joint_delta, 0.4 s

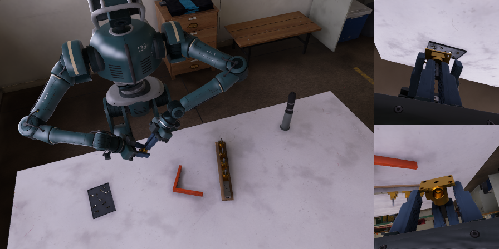R joints 53 45 -73 111 -85 56 -49, 373 -33 144, -12 70 -70, -98 -18 -1, 45. L joints 85 40 -111 122 -115 27 11, 365 -12 160, 12 -70 -71, 99 17 0, 7. Torso joints 422. Base. Camera 1198 -37 1123, -67 17 -72, 29 96 -5

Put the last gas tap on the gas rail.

R507520512510520513493500 L500501500500499500501493 B500500500
